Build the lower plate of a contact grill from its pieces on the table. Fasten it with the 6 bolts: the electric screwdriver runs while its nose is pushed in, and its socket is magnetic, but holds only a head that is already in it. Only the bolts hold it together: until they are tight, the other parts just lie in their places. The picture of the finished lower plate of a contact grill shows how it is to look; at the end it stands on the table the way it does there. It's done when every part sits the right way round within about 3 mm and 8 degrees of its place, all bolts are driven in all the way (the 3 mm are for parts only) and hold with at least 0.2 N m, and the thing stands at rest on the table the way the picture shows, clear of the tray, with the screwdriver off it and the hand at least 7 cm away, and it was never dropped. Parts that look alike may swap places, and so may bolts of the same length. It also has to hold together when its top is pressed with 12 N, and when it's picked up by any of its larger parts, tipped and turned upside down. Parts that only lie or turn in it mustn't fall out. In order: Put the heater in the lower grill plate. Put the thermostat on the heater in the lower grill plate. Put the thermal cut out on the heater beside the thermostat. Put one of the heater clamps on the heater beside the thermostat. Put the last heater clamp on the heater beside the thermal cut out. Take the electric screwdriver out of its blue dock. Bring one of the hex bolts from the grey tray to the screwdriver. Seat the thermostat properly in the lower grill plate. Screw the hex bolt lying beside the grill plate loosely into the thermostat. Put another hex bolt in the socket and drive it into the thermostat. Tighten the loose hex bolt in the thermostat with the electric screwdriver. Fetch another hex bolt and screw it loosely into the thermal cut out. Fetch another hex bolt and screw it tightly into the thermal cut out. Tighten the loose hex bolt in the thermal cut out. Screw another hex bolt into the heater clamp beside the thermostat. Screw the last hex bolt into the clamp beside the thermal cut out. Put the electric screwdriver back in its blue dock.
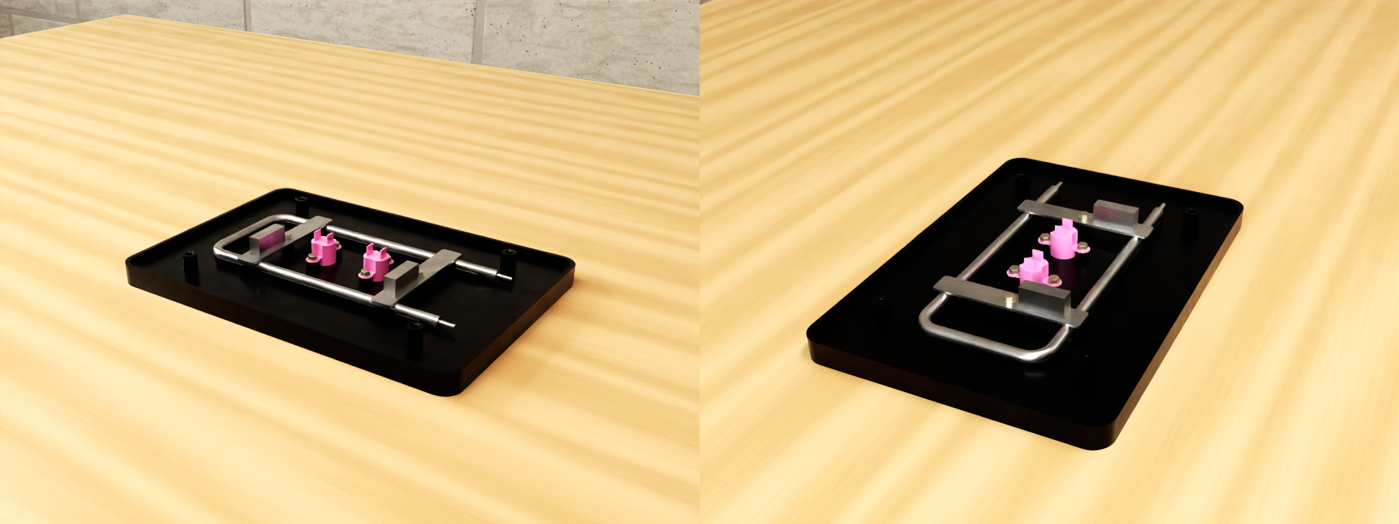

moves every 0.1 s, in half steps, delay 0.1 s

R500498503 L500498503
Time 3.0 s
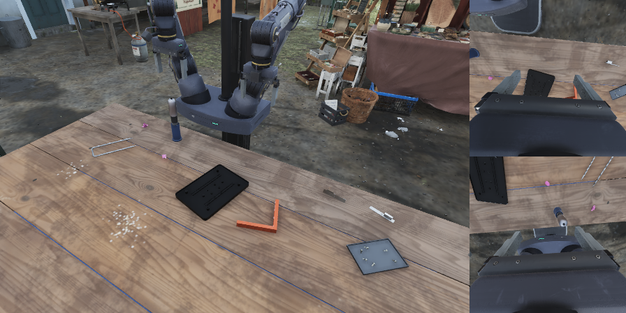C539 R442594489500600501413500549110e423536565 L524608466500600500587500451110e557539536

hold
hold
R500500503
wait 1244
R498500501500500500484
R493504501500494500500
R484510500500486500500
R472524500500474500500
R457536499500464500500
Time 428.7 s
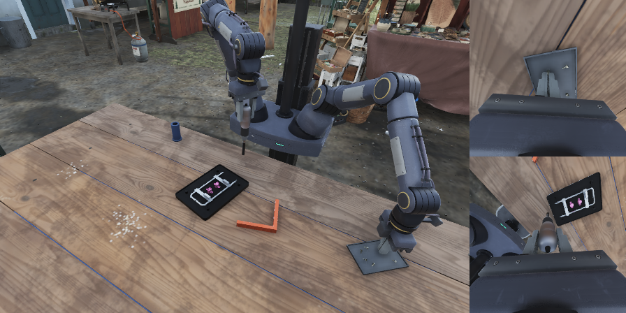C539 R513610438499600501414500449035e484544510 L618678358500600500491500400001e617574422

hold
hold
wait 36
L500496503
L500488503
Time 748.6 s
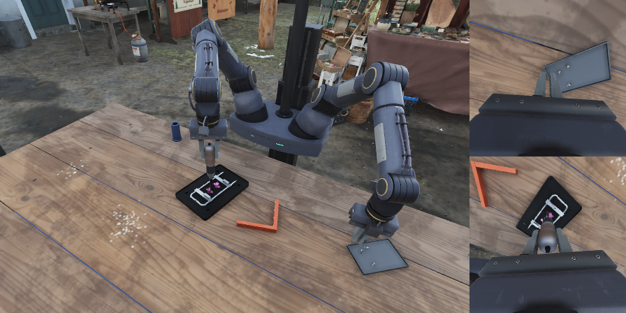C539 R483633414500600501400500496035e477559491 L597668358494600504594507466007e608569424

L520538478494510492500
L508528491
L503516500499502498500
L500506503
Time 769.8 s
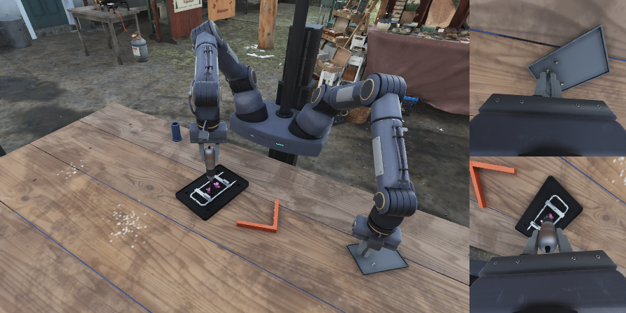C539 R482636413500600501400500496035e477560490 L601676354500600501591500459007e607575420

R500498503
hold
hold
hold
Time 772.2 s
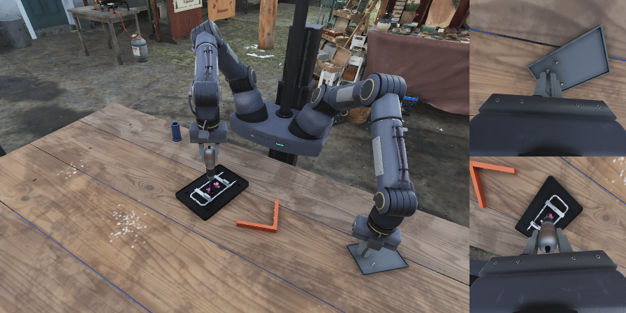C539 R482636413500600501400500496035e477560490 L601676354500600500591500459007e607575420

hold
hold
hold
hold
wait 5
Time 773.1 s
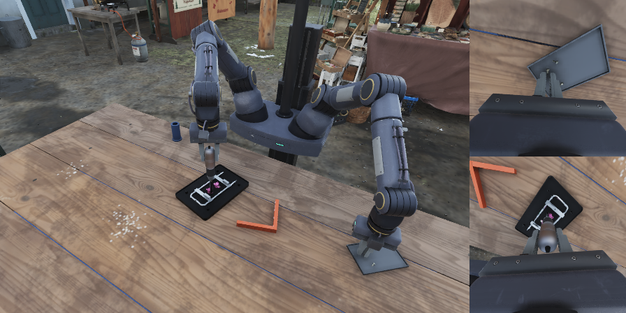C539 R482636413500600501400500496035e477560490 L601676354500600501591500459007e607575420

hold
hold
hold
hold
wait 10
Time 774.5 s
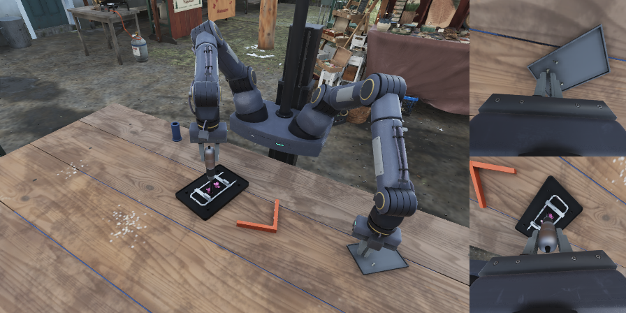C539 R482636413500600501400500496035e477560490 L601676354500600500591500459007e607575420

hold
hold
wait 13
R498496501
R497488503 L498502501
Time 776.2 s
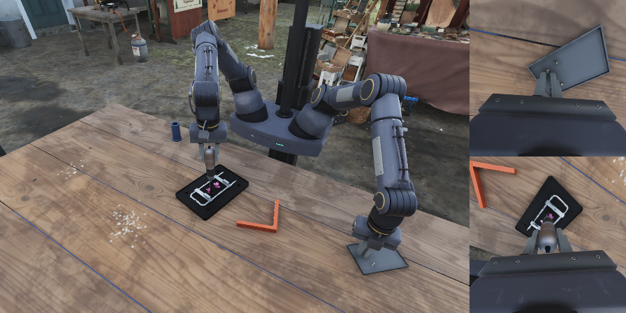C539 R482636413500600501400500496035e477560490 L601676354500600501591500459007e607575420

R498476504 L498506501
R498458504 L497510503
R500448506 L498508504
R498452504 L498504504
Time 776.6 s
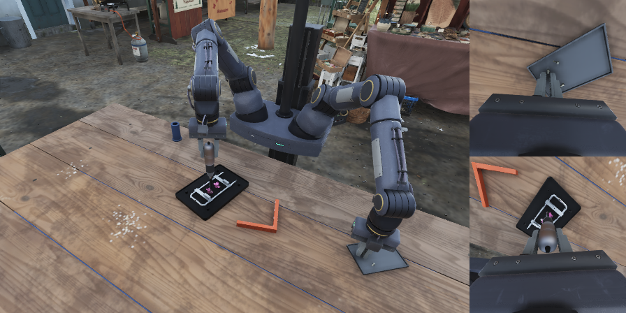C539 R482631413500600501400500496035e478559491 L600678354500600501591500459007e606576419

R500460503
R501478502
hold
hold
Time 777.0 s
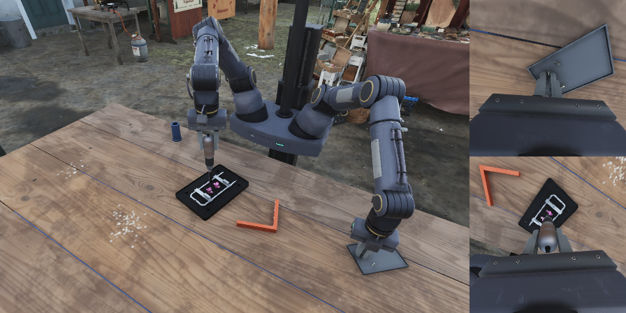C539 R482624413500600501400500496035e479557492 L600678354500600501591500459007e606576419

L500498503500498500493
hold
hold
hold
hold
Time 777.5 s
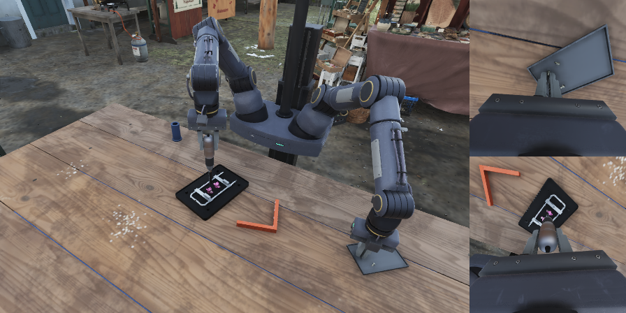C539 R482624413500600501400500496035e479557492 L600678354500600501592500460002e606576419

hold
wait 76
R502494506 L498492501
R510492512 L498482501
R522484523 L492470509500498503500
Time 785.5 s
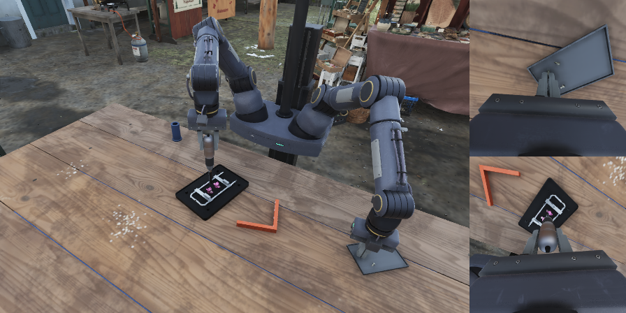C539 R482624413500600501400500496035e479557492 L600678354500600501592500460001e606576419

R538476536 L480464522503492510500
R553468547 L458468540509482516500
R565464555 L437478558515472524500
R571460563e512468545 L418486574520464530500
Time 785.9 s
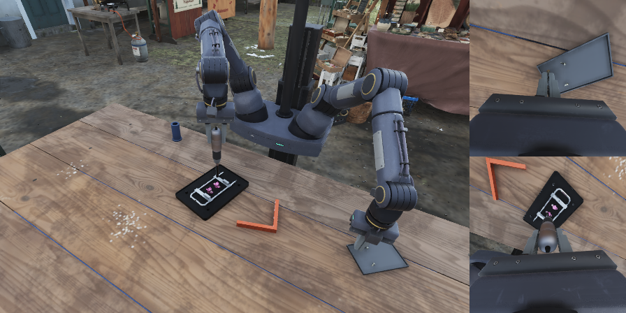C539 R490621420500600501400500496035e481552498 L596672358493600503594507466001e607571422

R575458565 L413490583525460533500
R571462560 L410490586530460532500
R562468549 L414490585531462531500
R545476538 L415488582533464530500
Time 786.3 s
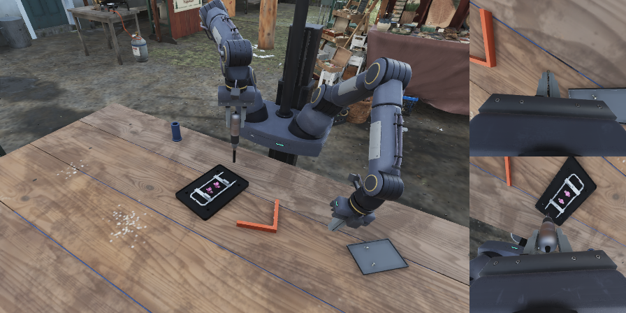C539 R505613432500600500400500496035e484545508 L578670374470594515595531496001e610566426

R529484525 L412486582536464530500
R514492514 L412486582537466529500
R506494508 L409486587542466528500
L411486587543470526500
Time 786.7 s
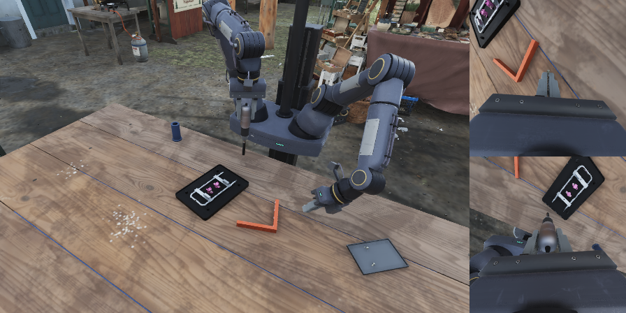C539 R512610437500600501400500496035e486543511 L561668390446580526583547529001e612565427

L414486588546472527500
R498498501 L418486582546474524500
L415486579548476523500
L415486579551478523500
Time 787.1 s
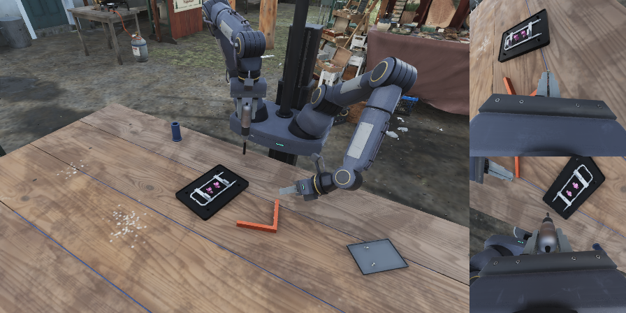C539 R512610438500600501400500496035e486543511 L543665408427559535565546560001e614568425

L419488578551480523500
L422488576549484521500
L421486574551488520500
L427482566545492517500e476558468
